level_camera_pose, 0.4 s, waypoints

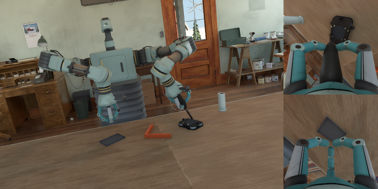R -217 387 1082, -1 100 0, -70 -1 -71, 12, tips 0 -14 133, 12 7 133, -12 7 133. L 157 367 1124, 39 87 30, -20 40 -90, 30, tips 0 23 132, 20 -11 133, -21 -10 132. Base. Camera 1247, -4 24 97, 99 15 0
R446597521499600500430499429012t500500500i500500500m500500500 L539592531539587530480540410030t500500500i500500500m500500500 B500500500

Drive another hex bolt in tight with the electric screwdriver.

Ri499500500 L538586531530593523476530408015t500492496i487507491m513506491
